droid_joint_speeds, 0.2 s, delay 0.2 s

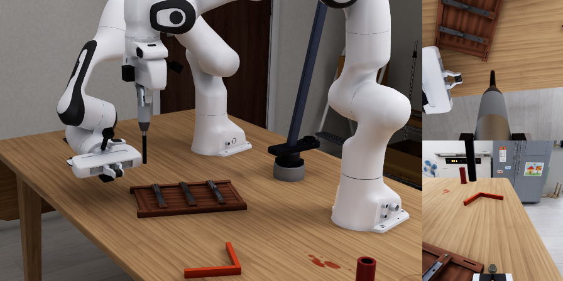R joints -5 39 19 117 90 66 25, 581 -59 109, 0 99 -17, 100 0 0, 2. L joints 6 6 28 109 -3 66 29, 552 50 350, -1 1 -100, 10 99 1, 32. Camera 1359 1529 774, -54 -78 -31, -83 56 2

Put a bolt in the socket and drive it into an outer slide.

[0.00, 0.00, 0.01, 0.00, 0.01, -0.01, 0.00, 1.00, 0.25, 0.47, 0.00, -0.51, -0.20, 0.12, 0.41, 1.00]
